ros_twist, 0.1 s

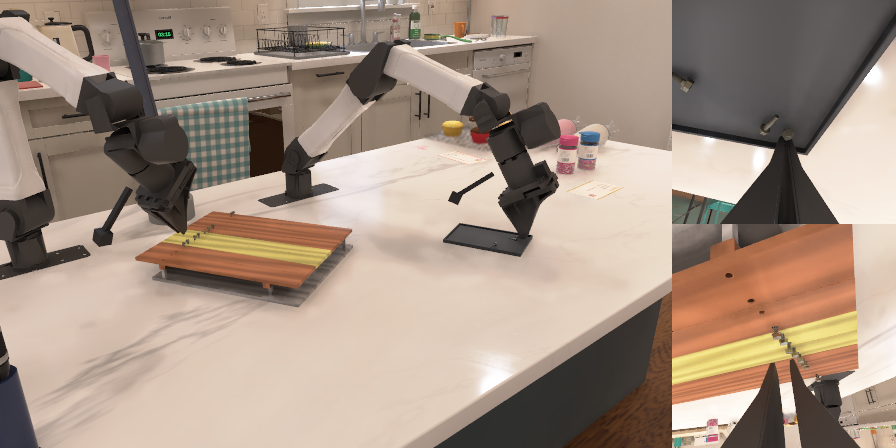R 258 -83 836, -22 61 -76, -93 -36 -1, 10. L 577 470 777, 45 20 -87, -40 92 0, 2. Camera 1176 -420 1209, -75 55 -37, 60 80 -3

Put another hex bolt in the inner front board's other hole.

right_twist: {linear: {x: 0.000, y: 0.000, z: 0.000}, angular: {x: 0.00, y: 0.00, z: 0.00}}
right_gripper: {position: 0.010}
left_twist: {linear: {x: -0.016, y: -0.006, z: 0.014}, angular: {x: -0.01, y: 0.04, z: 0.00}}
left_gripper: {position: 0.000}
